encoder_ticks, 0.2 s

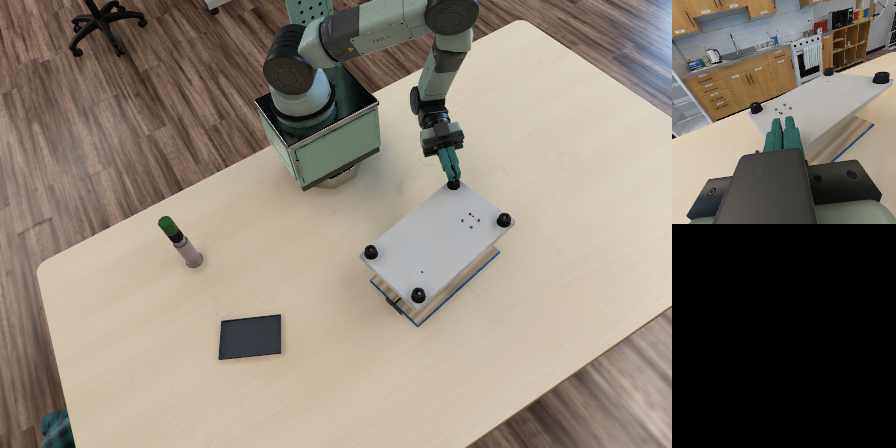R joints -49 62 15 132 77 -98 12, 344 170 174, 93 -34 -13, -34 -94 -5, 6. Camera 894 -322 1084, -53 18 -83, 49 86 -13
1491,2753,2217,3545,2926,933,2186,6

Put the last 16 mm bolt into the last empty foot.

1490,2755,2216,3544,2926,933,2187,0
